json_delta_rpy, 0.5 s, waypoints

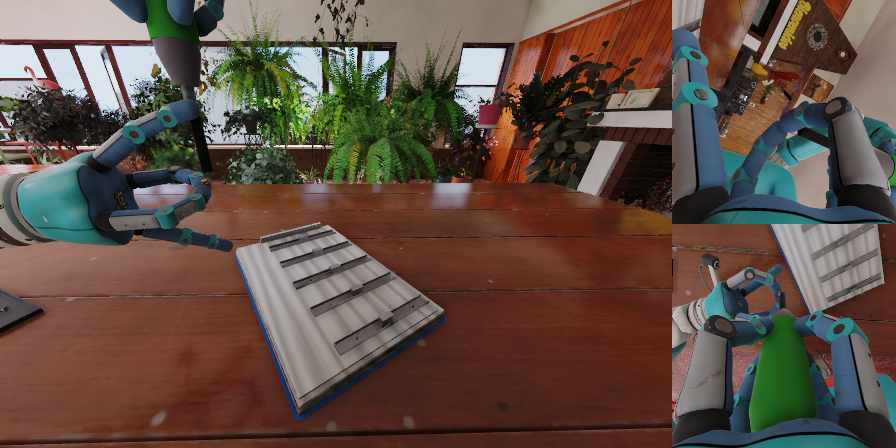R 424 -10 322, 1 -1 -100, -90 -43 0, 27, tips 0 -21 122, 20 0 122, 0 20 122, -21 0 122. L 427 -8 178, -1 -100 2, 97 0 24, 0, tips 0 5 111, 83 0 119, 0 -6 111, -76 0 122. Base. Head -24 25. Camera 162 -37 245, 83 -36 -42, -40 -92 0

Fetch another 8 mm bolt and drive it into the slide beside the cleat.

{"right": {"position": {"x": 0.4, "y": 0.1, "z": 1.3}, "grip": 0.10, "thumb": {"thumb_x": 0.0, "thumb_y": 29.1, "thumb_z": -20.8}, "index": {"index_x": -40.0, "index_y": 7.0, "index_z": -33.0}, "middle": {"middle_x": 2.0, "middle_y": -42.9, "middle_z": -38.0}, "ring": {"ring_x": 37.0, "ring_y": 8.0, "ring_z": -27.0}}, "left": {"position": {"x": -0.4, "y": -5.1, "z": 9.8}, "thumb": {"thumb_x": 0.0, "thumb_y": -6.7, "thumb_z": -5.1}, "index": {"index_x": 1.5, "index_y": 0.0, "index_z": -1.5}, "middle": {"middle_x": 0.0, "middle_y": 10.0, "middle_z": -8.1}, "ring": {"ring_x": 0.3, "ring_y": 0.0, "ring_z": 0.1}}, "base": {"forward": -0.1, "left": 0.0, "turn_left": 0.0}, "head": {"pan": -0.2, "tilt": 0.0}}
